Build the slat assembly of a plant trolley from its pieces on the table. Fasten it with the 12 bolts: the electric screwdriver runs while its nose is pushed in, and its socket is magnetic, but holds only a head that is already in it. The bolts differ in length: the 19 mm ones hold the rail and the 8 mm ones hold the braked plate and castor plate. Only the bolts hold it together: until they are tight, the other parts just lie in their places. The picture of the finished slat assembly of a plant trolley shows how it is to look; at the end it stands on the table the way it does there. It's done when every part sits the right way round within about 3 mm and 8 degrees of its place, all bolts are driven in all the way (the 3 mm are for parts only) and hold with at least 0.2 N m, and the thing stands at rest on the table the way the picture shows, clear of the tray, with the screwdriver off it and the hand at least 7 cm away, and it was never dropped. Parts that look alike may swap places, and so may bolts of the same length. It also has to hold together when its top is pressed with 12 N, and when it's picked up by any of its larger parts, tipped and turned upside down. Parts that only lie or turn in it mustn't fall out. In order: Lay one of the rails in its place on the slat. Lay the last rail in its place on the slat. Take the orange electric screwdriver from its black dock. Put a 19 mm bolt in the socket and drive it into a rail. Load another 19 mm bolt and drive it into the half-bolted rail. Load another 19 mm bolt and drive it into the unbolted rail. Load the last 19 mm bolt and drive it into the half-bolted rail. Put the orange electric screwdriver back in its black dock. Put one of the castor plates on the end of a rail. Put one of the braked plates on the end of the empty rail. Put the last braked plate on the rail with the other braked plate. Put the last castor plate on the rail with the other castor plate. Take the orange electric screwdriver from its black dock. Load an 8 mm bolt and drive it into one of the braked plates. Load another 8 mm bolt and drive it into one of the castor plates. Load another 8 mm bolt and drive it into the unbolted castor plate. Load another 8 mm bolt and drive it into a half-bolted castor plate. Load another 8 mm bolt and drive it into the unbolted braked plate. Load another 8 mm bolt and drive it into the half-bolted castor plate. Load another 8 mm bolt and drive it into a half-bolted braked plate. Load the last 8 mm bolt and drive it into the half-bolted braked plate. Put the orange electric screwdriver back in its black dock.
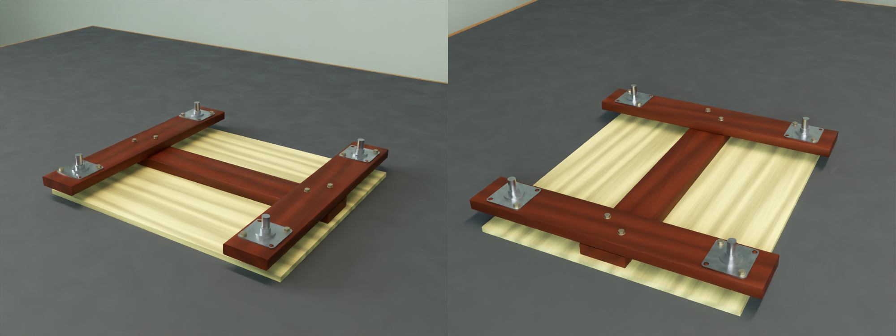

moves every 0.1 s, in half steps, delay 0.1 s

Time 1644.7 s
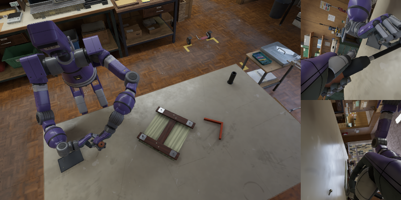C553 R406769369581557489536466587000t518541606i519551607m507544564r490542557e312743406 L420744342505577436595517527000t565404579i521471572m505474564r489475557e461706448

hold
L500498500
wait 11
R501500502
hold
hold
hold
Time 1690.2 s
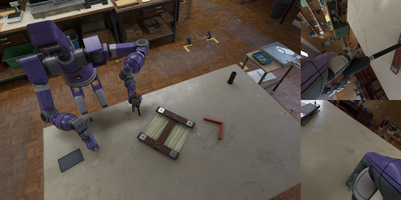C553 R399777366508600506555500417000t521544580i518547624m506543574r490540566e314748413 L483703396584534458547491588000t565404579i521470572m505474564r489475557e478686507

R494500497
R495500496
R495500496e494498492
R496498493
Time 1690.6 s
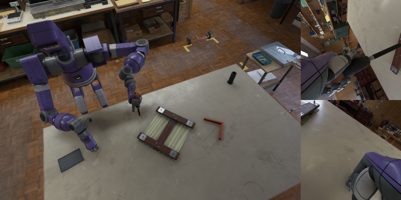C553 R398777365508600506555500417000t521544580i518547624m506543574r490540566e313748413 L483703396584534458547491588000t565404579i521470572m505474564r489475557e478686507

R496500493
R496500493
R496500493
R496498493
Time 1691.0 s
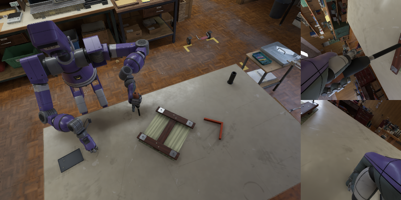C553 R397777364508600506555500417000t521544580i518547624m506543574r490540566e313748411 L483703396584534458547491588000t565404579i521470572m505474564r489475557e478686507

R498500492
R499498494
R499490498
R497486504
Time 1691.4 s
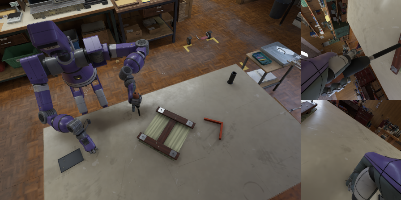C553 R396777362508600506555500417000t521544580i518547624m506543574r490540566e312747411 L483703396584534458547491588000t565404579i521470572m505474564r489475557e478686507

R497486504
R498488501500502500500
R497488495
R498488488
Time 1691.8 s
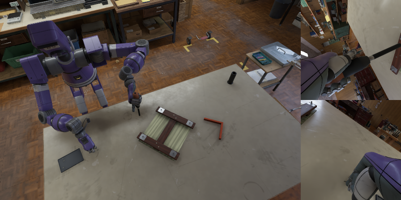C553 R396774363508600505555500416000t521544580i518547624m506543574r490540566e312747410 L483703396584534458547491588000t565404579i521470572m505474564r489475557e478686507

R494488480500502500500
R493488479
R496490484500502500500
R497494490
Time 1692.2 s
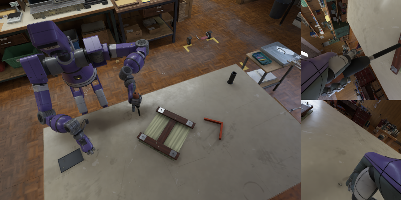C553 R395771359508600505554500416000t521544580i518547624m506543574r490540566e313745408 L483703396584534458547491588000t565404579i521470572m505474564r489475557e478686507

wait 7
Ri499501500
Rt500500510i498511503
Rt498490531i497530504
Rt496465543i497543503
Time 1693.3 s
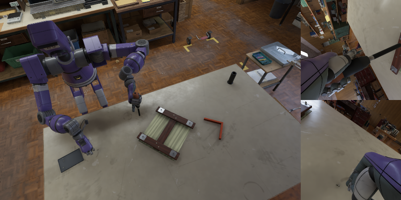C553 R395771358508600505554500416000t521544582i517548625m506543574r490540566e313745408 L483703396584534458547491588000t565404579i521470572m505474564r489475557e478686507

Rt495447532i500547497
Rt497458514i501534495
Rt498475500
Rt499490498i500506498
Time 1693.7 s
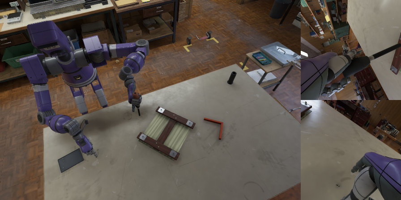C553 R395771358508600505554500416059t516498625i515599626m506543574r490540566e313745408 L483703396584534458547491588000t565404579i521470572m505474564r489475557e478686507

hold
hold
hold
hold
